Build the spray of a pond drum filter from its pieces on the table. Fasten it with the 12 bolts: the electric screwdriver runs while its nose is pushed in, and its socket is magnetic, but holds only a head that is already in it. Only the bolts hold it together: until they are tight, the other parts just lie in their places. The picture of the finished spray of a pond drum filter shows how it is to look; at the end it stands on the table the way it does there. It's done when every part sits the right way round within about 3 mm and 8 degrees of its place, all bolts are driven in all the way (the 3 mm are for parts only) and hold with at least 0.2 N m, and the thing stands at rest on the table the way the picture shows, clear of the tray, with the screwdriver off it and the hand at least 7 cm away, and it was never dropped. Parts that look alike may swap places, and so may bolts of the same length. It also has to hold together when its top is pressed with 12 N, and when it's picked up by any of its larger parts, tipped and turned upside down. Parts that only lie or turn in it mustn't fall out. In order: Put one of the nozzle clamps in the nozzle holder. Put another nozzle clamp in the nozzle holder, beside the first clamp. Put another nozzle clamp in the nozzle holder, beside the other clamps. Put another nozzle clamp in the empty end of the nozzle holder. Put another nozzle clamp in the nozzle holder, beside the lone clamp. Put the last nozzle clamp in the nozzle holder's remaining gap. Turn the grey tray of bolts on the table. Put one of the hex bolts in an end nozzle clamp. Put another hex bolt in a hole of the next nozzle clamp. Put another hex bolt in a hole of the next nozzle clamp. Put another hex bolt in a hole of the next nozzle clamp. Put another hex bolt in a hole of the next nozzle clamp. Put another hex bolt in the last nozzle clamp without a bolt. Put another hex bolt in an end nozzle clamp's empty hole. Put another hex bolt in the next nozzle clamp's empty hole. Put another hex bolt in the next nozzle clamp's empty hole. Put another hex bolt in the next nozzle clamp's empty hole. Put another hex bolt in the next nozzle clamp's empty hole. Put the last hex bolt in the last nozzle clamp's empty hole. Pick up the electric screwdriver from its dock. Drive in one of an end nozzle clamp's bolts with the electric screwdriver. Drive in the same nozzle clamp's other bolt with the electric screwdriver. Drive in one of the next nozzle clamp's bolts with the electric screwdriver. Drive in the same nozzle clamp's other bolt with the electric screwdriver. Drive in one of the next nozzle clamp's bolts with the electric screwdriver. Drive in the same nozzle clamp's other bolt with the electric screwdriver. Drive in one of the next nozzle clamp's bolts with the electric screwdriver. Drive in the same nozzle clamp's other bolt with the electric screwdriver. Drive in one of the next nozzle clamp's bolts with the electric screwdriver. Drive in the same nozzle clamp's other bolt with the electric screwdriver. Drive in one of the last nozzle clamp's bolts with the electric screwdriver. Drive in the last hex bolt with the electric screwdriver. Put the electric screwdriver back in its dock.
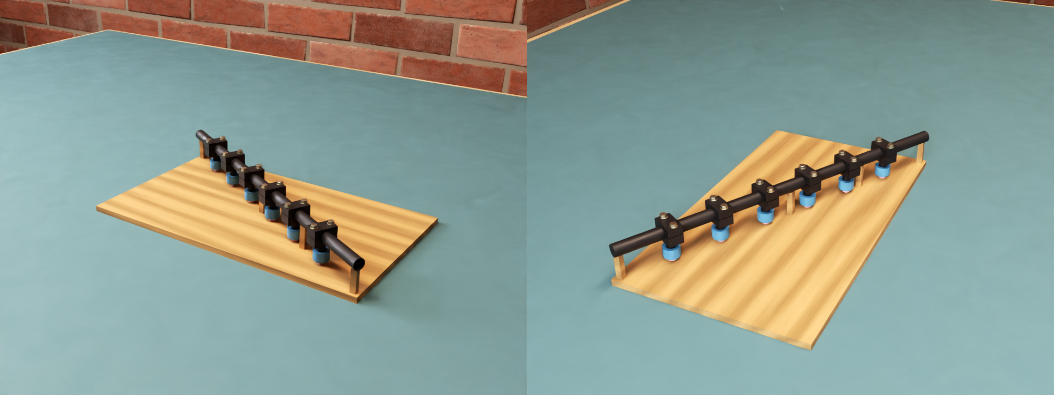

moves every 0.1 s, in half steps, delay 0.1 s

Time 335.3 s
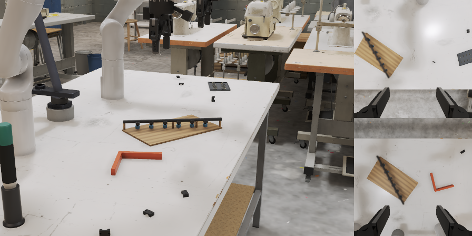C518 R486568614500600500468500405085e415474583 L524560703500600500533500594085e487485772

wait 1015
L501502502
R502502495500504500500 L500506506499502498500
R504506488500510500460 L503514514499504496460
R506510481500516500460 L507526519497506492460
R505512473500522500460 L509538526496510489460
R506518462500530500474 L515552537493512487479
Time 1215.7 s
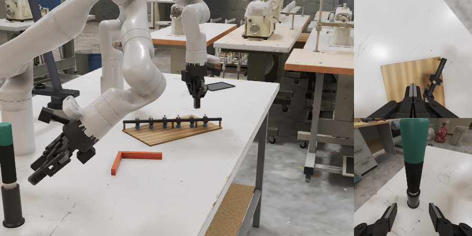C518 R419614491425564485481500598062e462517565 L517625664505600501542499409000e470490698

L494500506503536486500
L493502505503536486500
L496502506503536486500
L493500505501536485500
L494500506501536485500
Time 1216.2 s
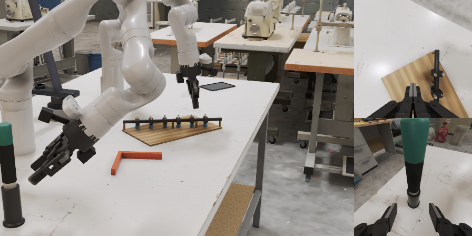C518 R419614491425564485480500598062e462517565 L516625665517599501510499401000e464487699

L493502505499536485500
L494502506499536485500
L494502508497536486500
L493504505497536486500
L495502504495536487500
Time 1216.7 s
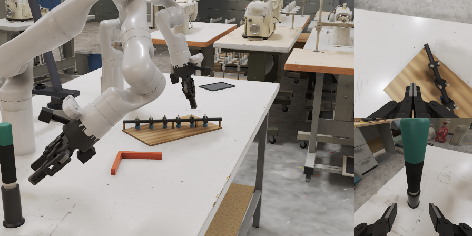C518 R419614491425564485480500598062e462517565 L515626666529596493477499403000e459484702

L493502505495536487500
L496504508493536487500
L494504506493536487500
L496504506492536488500
L493502505492536488500
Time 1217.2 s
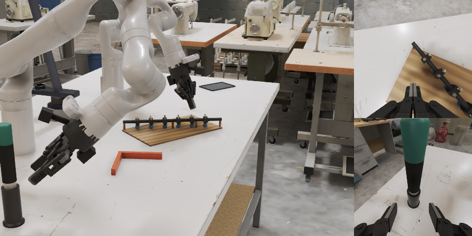C518 R419614491425564485480500598062e462517565 L513627668535591478447500415000e459482704

L494504508490536489500
L492504507490536489500e529508503
L492504507490536491500
L491504505489536493500e547514507
L494504506487536494500
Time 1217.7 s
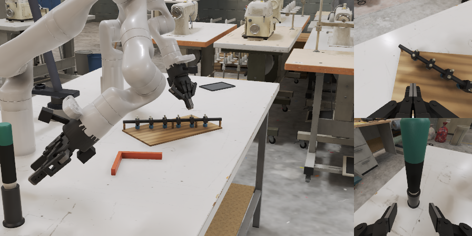C518 R419614491425564485480500598062e462517565 L511627669533585459422500437000e465483705

L493504505487536494500
L493504505487536494500
L491504505485538495500
L491506505486538497500
L493506505486536497500
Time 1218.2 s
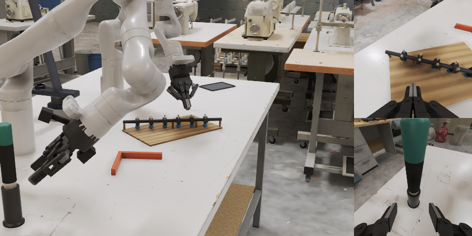C518 R419614491425564485480500598062e462517565 L509628670522578441406500466000e480488709

L493506505487536498500
L491506505485536499500
L493506505485538499500e563538528
L493506505485538501500
L494508506485538501500
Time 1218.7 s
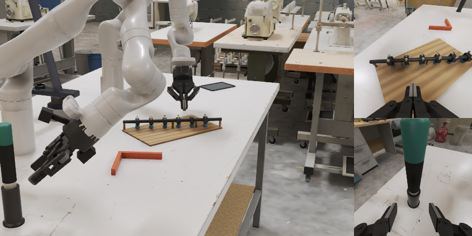C518 R419614491425564485480500598062e462517565 L506629671502569428400501498000e496497717

L494510508486534503500
L494512508489530504500
L496514506491524503500
L497516503492518503500
L498516501496512501500
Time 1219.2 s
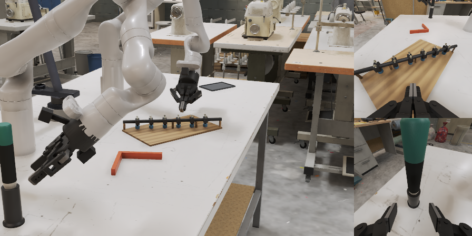C518 R419614491425564485480500598062e462517565 L504631673479561423403500526000e508506723

L502512499498506501500
L501508497
hold
hold
L500500500
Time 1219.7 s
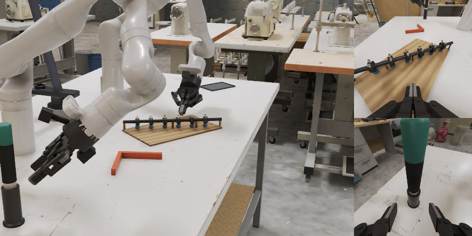C518 R419614491425564485480500598062e462517565 L504634673475559423405500531000e512510723

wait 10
R498500501
R494500500
R487500498
R475498496
R466498495
